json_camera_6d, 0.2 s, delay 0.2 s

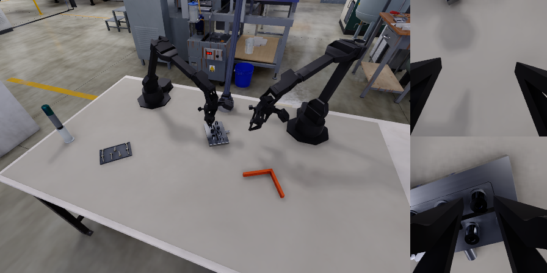R 27 -72 1043, 3 71 70, 8 -70 71, 27. L 224 -56 933, -28 60 75, 33 -67 66, 66. Camera 738, -2 -71 -71
{"right": {"position": [0.027, -0.072, 1.043], "rotation": [-0.996, -0.039, 0.075, 0.081, -0.702, 0.708], "gripper": 0.027}, "left": {"position": [0.224, -0.056, 0.933], "rotation": [-0.900, -0.435, 0.016, 0.335, -0.668, 0.665], "gripper": 0.066}}

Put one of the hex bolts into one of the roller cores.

{"right": {"position": [-0.019, -0.082, 1.017], "rotation": [-0.986, -0.056, 0.159, 0.151, -0.708, 0.689], "gripper": 0.064}, "left": {"position": [0.224, -0.056, 0.933], "rotation": [-0.900, -0.435, 0.016, 0.335, -0.668, 0.664], "gripper": 0.066}}
